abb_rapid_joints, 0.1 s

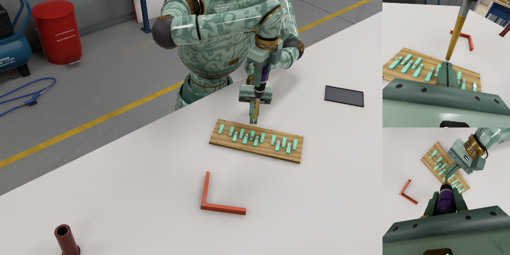R joints 123 47 -90 96 150 -128 87, 530 -250 1021, 0 0 -100, -17 99 0, 33. L joints 58 -9 -72 88 18 -65 -120, 520 -242 845, 63 -64 -44, -71 -70 0, 2. Torso joints 208. Base. Camera 1151 -998 1704, -58 45 -68, 61 79 1
T_ROB_R: MoveAbsJ [123.2,46.9,-89.5,96.3,150.2,-128.3,87.4], vmax, fine, tool0;
T_ROB_R: g_MoveTo 32.5;
T_ROB_L: MoveAbsJ [57.7,-9.0,-71.5,88.2,18.0,-65.1,-119.9], vmax, fine, tool0;
T_ROB_L: g_MoveTo 1.9;
Set_torso [207.5];
Set_base [0.0,0.0,0.0];

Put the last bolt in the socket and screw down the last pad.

T_ROB_R: MoveAbsJ [122.6,47.2,-89.4,96.9,149.5,-127.7,87.3], vmax, fine, tool0;
T_ROB_R: g_MoveTo 22.9;
T_ROB_L: MoveAbsJ [57.7,-8.9,-71.5,88.3,18.0,-65.1,-119.9], vmax, fine, tool0;
T_ROB_L: g_MoveTo 0.0;
